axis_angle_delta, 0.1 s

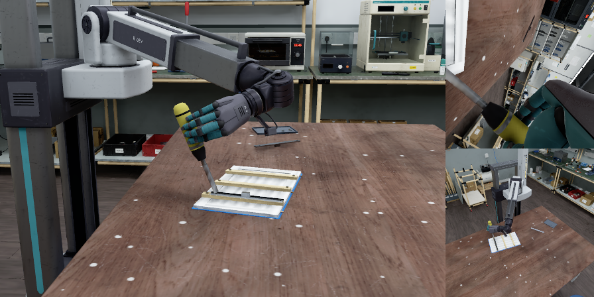R 381 -528 911, -92 8 -37, -7 -100 -3, 28, tips 15 22 122, 21 65 123, 4 65 123, -13 65 121, -27 61 108. Base. Camera 533 -1573 1165, -8 96 -26, 100 8 0

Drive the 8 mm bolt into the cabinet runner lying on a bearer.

position: 1.6 -0.1 0.6; rotation: 0.08 1.00 0.00 6.8; gripper: 1.3; thumb: 0.0 2.8 -1.0; index: -0.1 -1.3 -0.3; middle: 0.1 -0.7 -0.3; ring: 0.0 -0.4 -0.1; little: 0.0 -0.1 0.0
base: 0.0 0.0 0.0
